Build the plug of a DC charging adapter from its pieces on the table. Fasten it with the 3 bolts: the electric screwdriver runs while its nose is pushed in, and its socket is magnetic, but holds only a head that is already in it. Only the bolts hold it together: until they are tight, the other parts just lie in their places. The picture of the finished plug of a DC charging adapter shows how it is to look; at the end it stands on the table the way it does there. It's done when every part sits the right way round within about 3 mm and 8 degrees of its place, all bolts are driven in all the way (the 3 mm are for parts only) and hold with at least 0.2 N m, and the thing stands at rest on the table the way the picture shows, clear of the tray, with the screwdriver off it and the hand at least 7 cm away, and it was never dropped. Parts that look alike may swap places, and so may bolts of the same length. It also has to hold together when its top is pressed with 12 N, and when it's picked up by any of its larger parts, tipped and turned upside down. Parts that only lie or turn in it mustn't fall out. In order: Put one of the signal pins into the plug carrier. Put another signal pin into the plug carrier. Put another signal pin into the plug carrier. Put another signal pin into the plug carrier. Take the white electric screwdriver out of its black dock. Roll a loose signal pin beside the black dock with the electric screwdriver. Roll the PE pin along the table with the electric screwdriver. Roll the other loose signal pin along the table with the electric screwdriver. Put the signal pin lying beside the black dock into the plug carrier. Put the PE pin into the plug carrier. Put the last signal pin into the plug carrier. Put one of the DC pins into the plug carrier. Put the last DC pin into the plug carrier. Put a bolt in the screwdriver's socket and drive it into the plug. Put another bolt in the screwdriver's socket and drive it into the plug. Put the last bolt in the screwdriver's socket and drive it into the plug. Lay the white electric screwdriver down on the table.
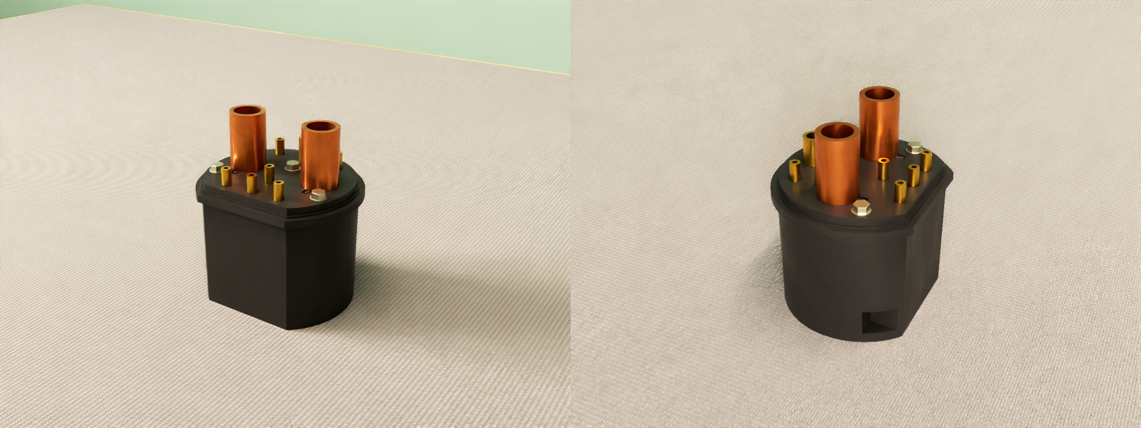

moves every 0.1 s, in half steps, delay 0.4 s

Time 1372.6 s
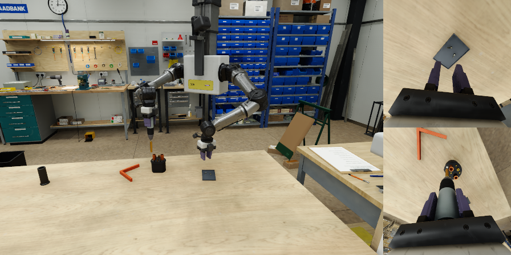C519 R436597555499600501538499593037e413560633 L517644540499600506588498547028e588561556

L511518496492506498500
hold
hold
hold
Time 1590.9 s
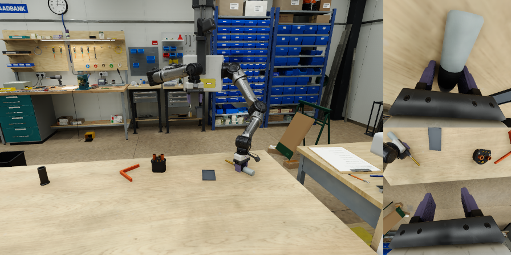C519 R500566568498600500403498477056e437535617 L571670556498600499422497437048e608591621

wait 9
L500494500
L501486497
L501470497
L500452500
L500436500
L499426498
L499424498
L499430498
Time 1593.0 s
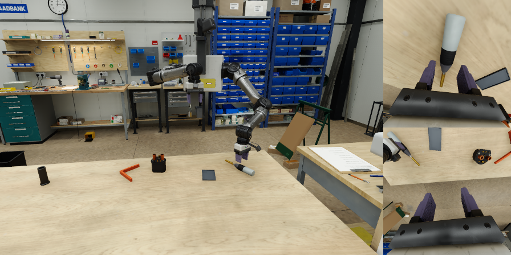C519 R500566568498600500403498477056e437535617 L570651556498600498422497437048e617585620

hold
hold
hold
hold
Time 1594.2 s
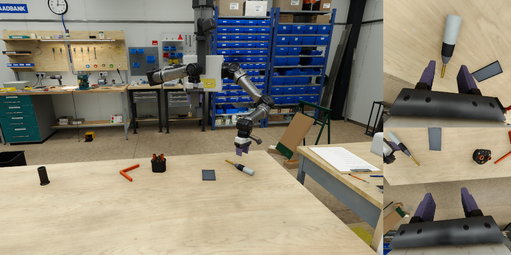C519 R500566568498600500403498477056e437535617 L571643556498600499422497437048e620582620

done
